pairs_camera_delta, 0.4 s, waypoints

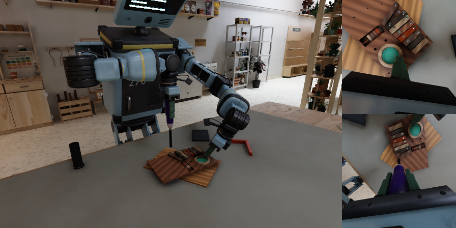R -5 0 806, 3 95 31, 39 28 -88, 34. L 155 173 826, -45 75 49, 44 -29 85, 0. Base. Camera 472, -3 -95 -31

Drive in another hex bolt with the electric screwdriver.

R: position x=-118 y=+19 z=-73 grip=-14 | L: position x=+0 y=+7 z=+4 rotation rx=+0.2 ry=+0.1 rz=-0.4 grip=+1 | base forward=+0 left=+0 turn_left=+0.0
